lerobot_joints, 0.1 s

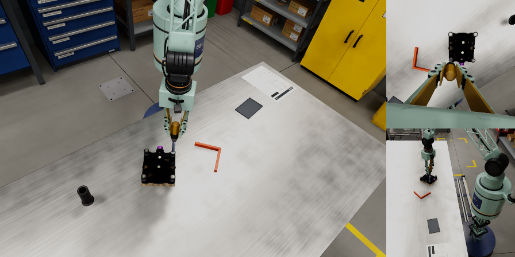R joints 61 46 119 -1 14 6, 352 -581 207, 0 -1 -100, -91 -41 1, 32. Torso joints 303. Base. Camera 683 -1148 1011, -26 59 -76, 86 51 9
{"j1.pos": 60.9, "j2.pos": 46.2, "j3.pos": 119.1, "j4.pos": -1.1, "j5.pos": 13.9, "j6.pos": 6.3, "grip.pos": 18, "t1.pos": 302.6, "forward.pos": 0.0, "left.pos": 0.0, "turn_left.pos": 0.0}

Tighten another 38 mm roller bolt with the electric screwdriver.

{"j1.pos": 61.0, "j2.pos": 46.6, "j3.pos": 118.7, "j4.pos": 0.1, "j5.pos": 14.6, "j6.pos": 5.1, "grip.pos": 0, "t1.pos": 302.4, "forward.pos": 0.0, "left.pos": 0.0, "turn_left.pos": 0.0}
